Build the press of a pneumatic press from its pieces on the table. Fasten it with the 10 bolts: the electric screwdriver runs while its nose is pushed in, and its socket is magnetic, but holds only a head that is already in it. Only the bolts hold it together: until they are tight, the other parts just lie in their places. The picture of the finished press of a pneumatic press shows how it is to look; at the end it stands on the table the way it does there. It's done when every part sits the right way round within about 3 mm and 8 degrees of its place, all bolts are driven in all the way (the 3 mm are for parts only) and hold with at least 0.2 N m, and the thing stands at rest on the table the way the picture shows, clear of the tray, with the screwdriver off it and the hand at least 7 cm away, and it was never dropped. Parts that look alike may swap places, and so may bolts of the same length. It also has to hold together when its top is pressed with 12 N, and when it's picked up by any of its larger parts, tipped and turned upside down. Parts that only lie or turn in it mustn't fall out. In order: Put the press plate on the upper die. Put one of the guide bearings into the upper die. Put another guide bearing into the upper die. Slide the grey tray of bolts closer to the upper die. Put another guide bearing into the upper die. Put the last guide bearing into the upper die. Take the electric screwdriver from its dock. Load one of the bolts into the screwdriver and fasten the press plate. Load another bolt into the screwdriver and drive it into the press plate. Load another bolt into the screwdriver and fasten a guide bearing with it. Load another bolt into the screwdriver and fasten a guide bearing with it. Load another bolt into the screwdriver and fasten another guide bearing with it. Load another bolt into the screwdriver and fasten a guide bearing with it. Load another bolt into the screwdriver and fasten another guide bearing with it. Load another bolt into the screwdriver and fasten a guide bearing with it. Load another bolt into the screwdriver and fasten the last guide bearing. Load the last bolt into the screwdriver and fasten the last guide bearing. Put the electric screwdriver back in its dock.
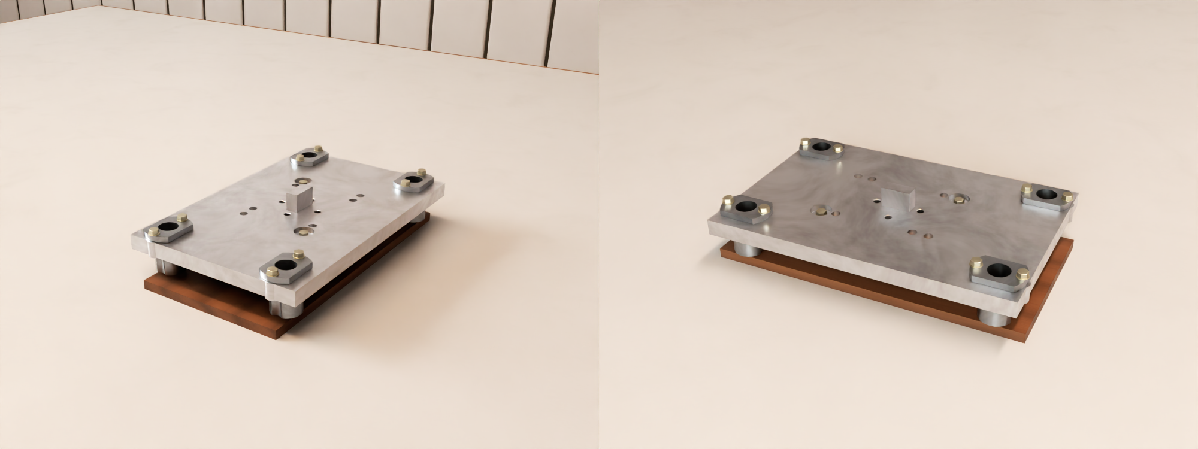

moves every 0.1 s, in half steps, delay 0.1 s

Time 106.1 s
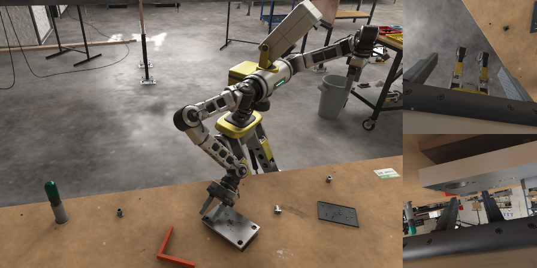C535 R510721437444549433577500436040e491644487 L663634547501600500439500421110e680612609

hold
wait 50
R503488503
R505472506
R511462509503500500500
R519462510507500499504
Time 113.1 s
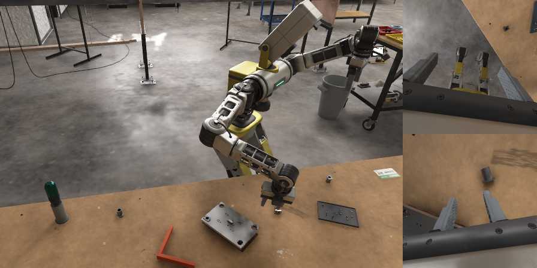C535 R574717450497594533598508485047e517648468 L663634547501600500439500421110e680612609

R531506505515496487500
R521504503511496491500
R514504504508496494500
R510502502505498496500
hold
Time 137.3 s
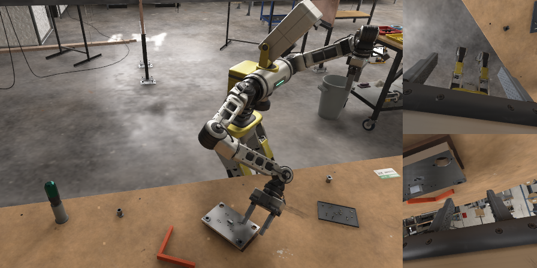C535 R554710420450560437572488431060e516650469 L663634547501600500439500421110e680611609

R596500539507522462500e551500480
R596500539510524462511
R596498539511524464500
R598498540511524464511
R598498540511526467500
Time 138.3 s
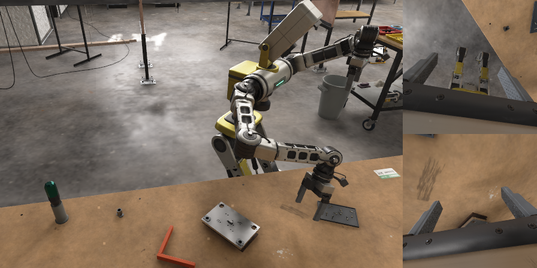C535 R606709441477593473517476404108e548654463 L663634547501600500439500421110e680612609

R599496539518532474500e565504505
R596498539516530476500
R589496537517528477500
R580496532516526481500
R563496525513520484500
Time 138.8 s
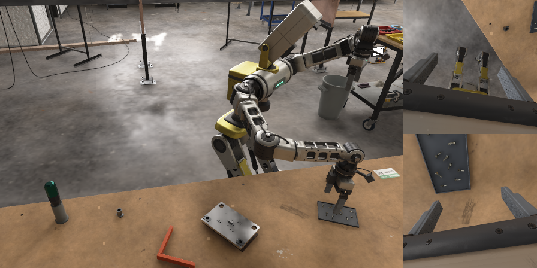C535 R631708451492599493486492401108e564656465 L663634547501600500439500421110e680612609

R548496519509514489500
R534496513506510492500
R526498509505508493500
R518500506503506495500
R511500504502504496500
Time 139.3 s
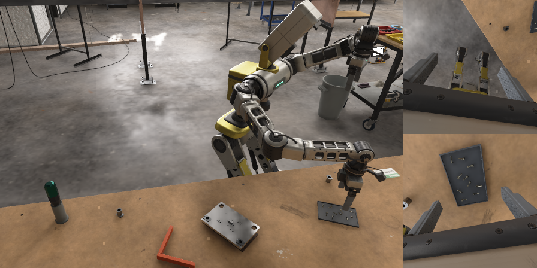C535 R640707454499600500476499403108e570657467 L663634547501600500439500421110e680612609

hold
hold
hold
R500500500
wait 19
R500508500
R500528500
R501548502
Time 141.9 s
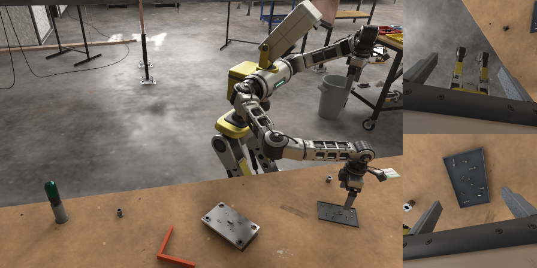C535 R641709454500600500475500403108e570658467 L663634547501600500439500421110e680612609

R501564502
R500570500e502522509
R498564501
R498550501
R498540501
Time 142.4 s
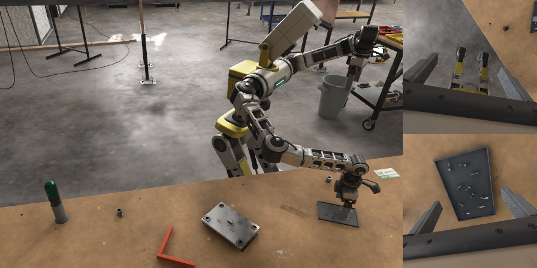C535 R641725455500600500475500403108e571664469 L663634547501600500439500421110e680611609

R500528500
R500520500
R500514500
hold
hold
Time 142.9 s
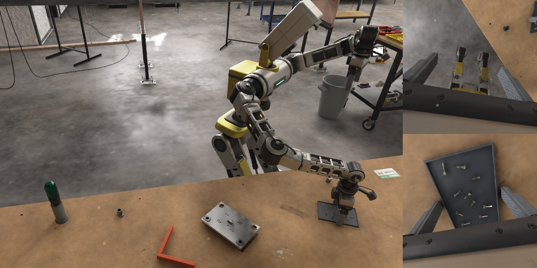C535 R641731455500600500475500403108e571666470 L663634547501600500439500421110e680611609

R500502500500500500460
R500502500500500500460
R500502500500500500460
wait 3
R500502500500500500460
R500502500500500500490
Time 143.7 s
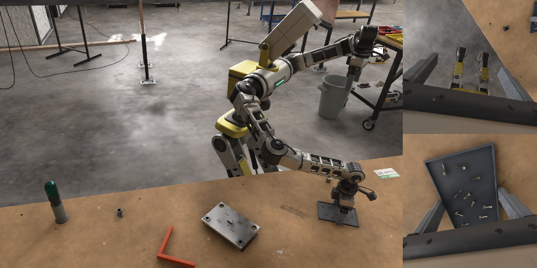C535 R641731455500600500475500403096e571666470 L663634547501600500439500421110e680611609

R500502500500500500490
R500502500500500500490
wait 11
R497500500500498500500
R491496505
R481496511500494500500
R469496519500492500500
R458496525500490500500
R452496530500488503500
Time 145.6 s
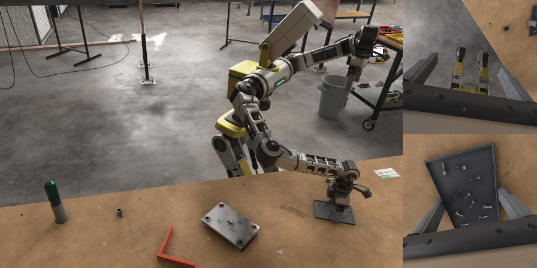C535 R635731458501600500480500402096e564667468 L663634547501600500439500421110e680611609

R448496531500486503500
R443496535501486502500
R442496537500486500500
R442496537500486500500e444486490
R443496535500486500500
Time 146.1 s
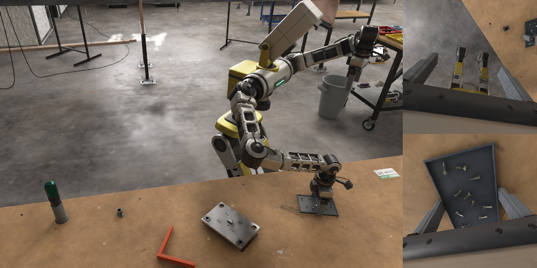C535 R621731467501600500493500400096e549665466 L663634547501600500439500421110e680611609

R442496537501486502500
R442496537501486502500
R443498535498484501500
R442498537501486502500
R442496537500486500500
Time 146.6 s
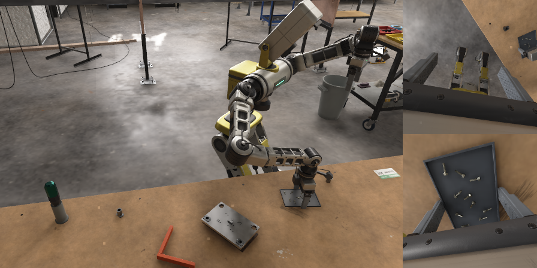C535 R606731477501600500506500400096e535663466 L663634547501600500439500421110e680611609

R443496535501486502500
R446496536501486502500
R452494530500488500500
R460494527500490500500
R469494522500492500500
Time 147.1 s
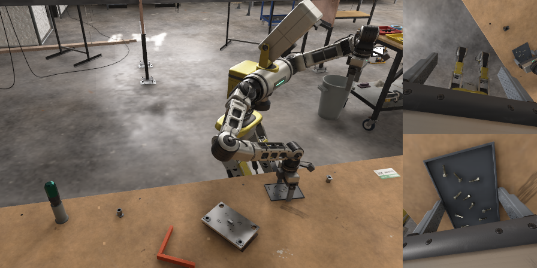C535 R593731485500600500517500401096e526660467 L663634547501600500439500421110e680611609

R475494516500494500500
R481496511500494500500
R488500508
hold
hold
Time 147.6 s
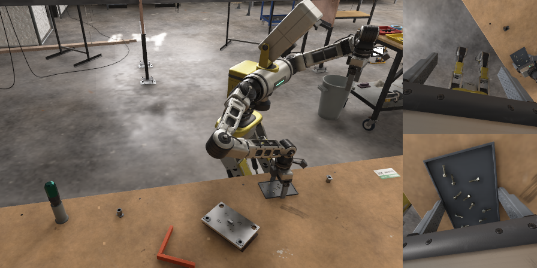C535 R588731488500600500521500402096e521658468 L663634547501600500439500421110e680611609

hold
R497500503
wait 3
R497500503500500500514
hold
hold
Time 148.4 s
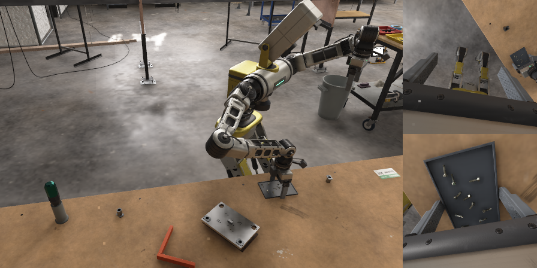C535 R588731488501600500521500402110e520658468 L663634547501600500439500421110e680611609

hold
hold
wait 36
R500496500
R502480499500498500500
R508466501500494500493
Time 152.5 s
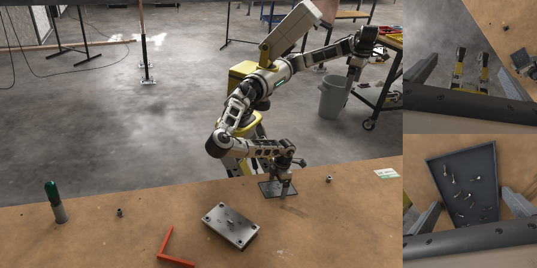C535 R588729488501600500522500402110e520658468 L663634547501600500439500421110e680611609

R520460504500486500500
R535462507500476500477
R560468512500458500500
R581478518500444500481e591518483
R592484519498436501500
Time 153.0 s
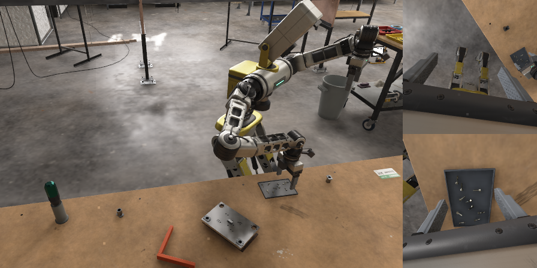C535 R600720491501600500550500413066e532660465 L663634547501600500439500421110e680611609

R595486519498434501482
R593486520500434500500
R593486520500434500490
R595486522500432500500
R593486520500434500500
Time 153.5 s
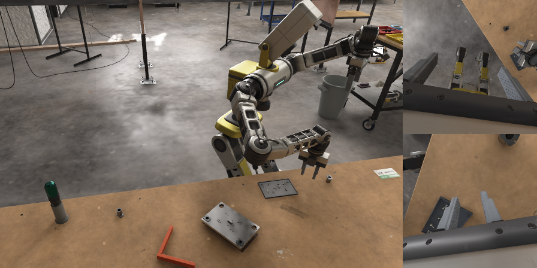C535 R626717496499600500591501459038e560662466 L663634547501600500439500421110e680611609

R587486518500440497500
R575488517500448497500
R559490513499458498500
R545492509499468498503
R534494505500476500500e528488511
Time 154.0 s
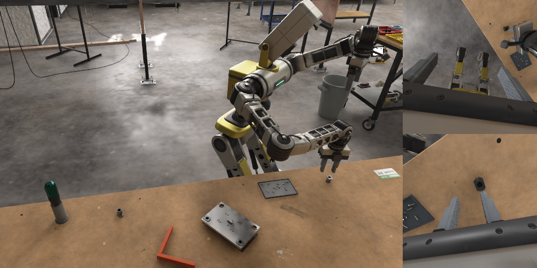C535 R643714500500600500600500500038e576661471 L663634547501600500439500421110e680611609

R524496503502482499495
R518496503502488499500
R513498502500492500500
hold
hold
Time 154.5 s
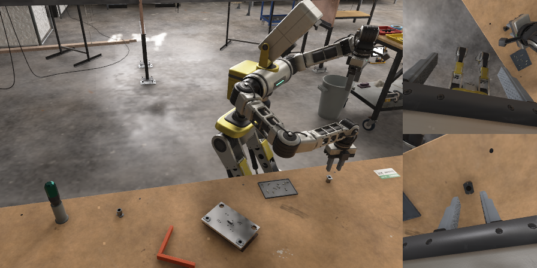C535 R648713501500600500599500513037e582659473 L663634547501600500439500421110e680611609

hold
hold
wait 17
R500506500
R498520501
R496534501
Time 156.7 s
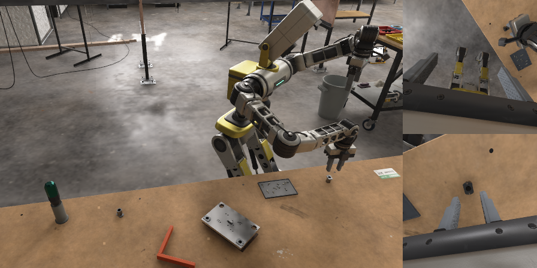C535 R648715501500600500599500513037e581660473 L663634547501600500439500421110e680611609

R496540501500502500500
R497538500
R498532501
R500524500
R500518500
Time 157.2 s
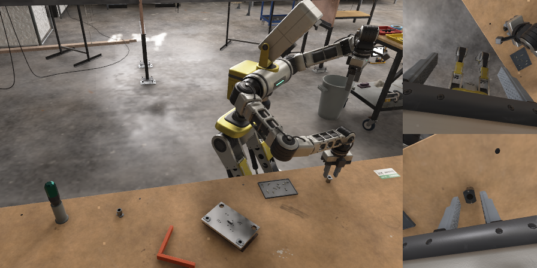C535 R648724501500600500599500512037e581664474 L663634547501600500439500421110e680611609

R498512501
hold
hold
R500500500500500500464
hold
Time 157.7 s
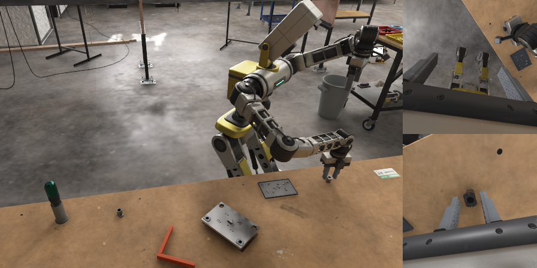C535 R647725501500600500599500512037e581665474 L663634547501600500439500421110e680611609

hold
hold
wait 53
R499490498
R496474498500502500500
R488464495500508500500
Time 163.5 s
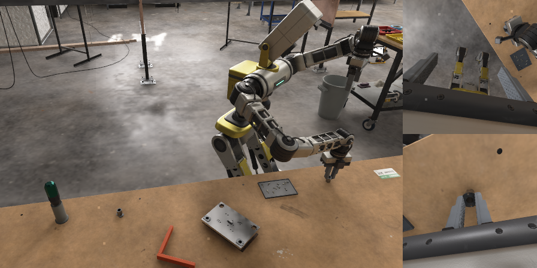C535 R647723501500600500599500512019e580664474 L663634547501600500439500421110e680611609

R475464490501514502500
R452474481503528503500
R424484470501544504500
R408490463502552506500e415490468
R402494463502554506500
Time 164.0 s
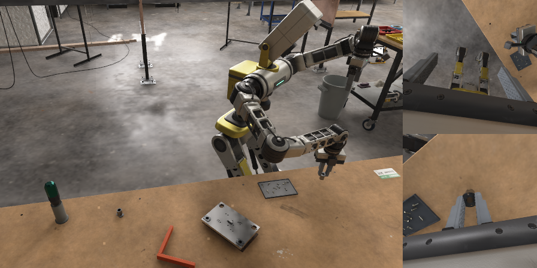C535 R634717496498600501599502486019e571662469 L663634547501600500439500421110e680611609

R404494464502556506500
R404494464501556507500
R404492461502556509500
R404492461502554509500
R405492460499554508500
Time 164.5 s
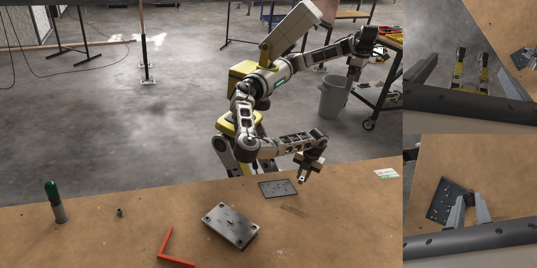C535 R606714485494600505576508435019e539658464 L663634547501600500439500421110e680611609

R405494463499556508500
R404492461499556508500
R402492463499554508500
R402490463498554510500
R402490463498554510500
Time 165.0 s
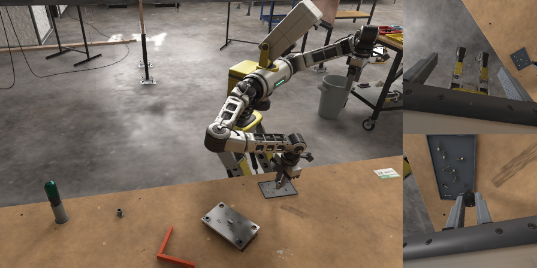C535 R580712475490599508533511406019e513649470 L663634547501600500439500421110e680611609

R404492461498554510500
R404492461496554511500
R404492464496554511500e440468546
R404492464496554511500
R404492461496556511500
